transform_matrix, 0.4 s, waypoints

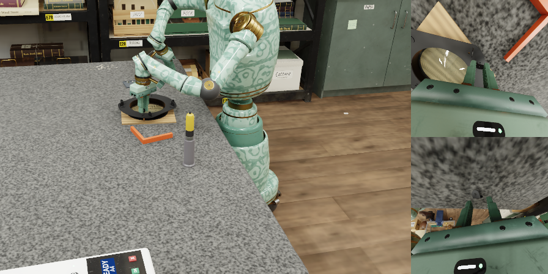R 285 -329 34, -43 -26 -87, 48 -88 3, 32. L 526 236 71, 1 -1 -100, 82 57 1, 17. Base. Camera 816 2150 975, -25 -84 -47, -96 27 4
right matrix: 0.768 0.477 -0.427 0.285 0.401 -0.878 -0.261 -0.329 -0.499 0.029 -0.866 0.034; gripper: 0.032
left matrix: -0.571 0.821 0.014 0.526 0.821 0.571 -0.011 0.236 -0.017 0.005 -1.000 0.071; gripper: 0.017
base: 0.000 0.000 0.000

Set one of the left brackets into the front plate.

right matrix: 0.768 0.479 -0.426 0.285 0.403 -0.877 -0.261 -0.329 -0.499 0.029 -0.866 0.034
left matrix: -0.571 0.821 0.014 0.526 0.821 0.571 -0.011 0.235 -0.017 0.005 -1.000 0.063; gripper: 0.000
base: 0.000 -0.001 0.000
